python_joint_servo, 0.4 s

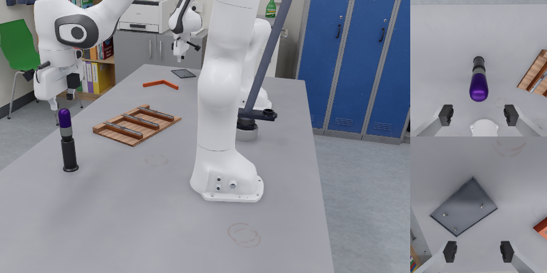R joints -44 16 2 137 -1 27 -40, 432 -692 102, 0 1 -100, 2 100 1, 60. L joints -6 -8 1 144 0 44 -5, 511 397 231, 0 0 -100, 0 -100 0, 70. Camera -71 1325 632, 15 -89 -44, -98 -19 5
right.servo_j([-0.774, 0.278, 0.043, 2.397, -0.011, 0.472, -0.701])
right.gripper.move(0.060)
left.servo_j([-0.103, -0.134, 0.021, 2.512, 0.005, 0.762, -0.091])
left.gripper.move(0.070)

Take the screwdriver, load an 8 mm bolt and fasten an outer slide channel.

right.servo_j([-0.819, 0.303, 0.018, 2.350, -0.021, 0.487, -0.779])
